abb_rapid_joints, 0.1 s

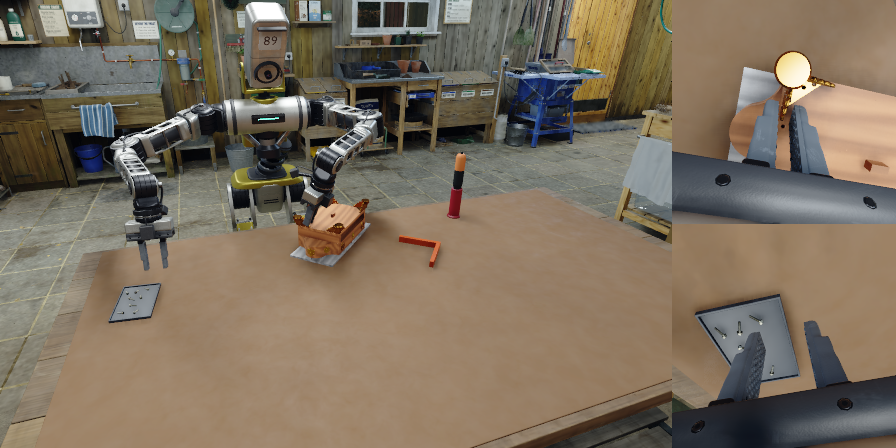R joints 72 54 -75 73 -105 75 -157, 562 -386 829, 24 -2 -97, 7 100 0, 36. L joints 91 19 -100 67 -64 80 -88, 497 49 869, -23 -26 -94, -74 67 0, 12. Torso joints 347. Base. Camera 1610 -195 1407, -86 25 -44, 29 96 0
T_ROB_R: MoveAbsJ [72.3,54.3,-75.2,73.3,-105.3,74.5,-157.0], vmax, fine, tool0;
T_ROB_R: g_MoveTo 35.9;
T_ROB_L: MoveAbsJ [91.2,18.9,-99.7,66.8,-64.5,80.4,-87.9], vmax, fine, tool0;
T_ROB_L: g_MoveTo 11.8;
Set_torso [346.9];
Set_base [0.0,0.0,0.0];

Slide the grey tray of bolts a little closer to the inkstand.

T_ROB_L: MoveAbsJ [92.7,19.0,-98.9,65.8,-63.7,82.6,-88.3], vmax, fine, tool0;
T_ROB_L: g_MoveTo 30.8;
Set_base [0.1,0.0,0.0];
